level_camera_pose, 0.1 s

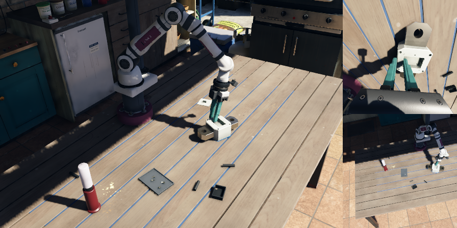R 148 796 1152, -19 98 -10, 50 1 -86, 17. Camera 860, -2 56 83, 100 4 0
R537699538481598490550501414017

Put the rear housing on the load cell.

R537700538481598490550501414032
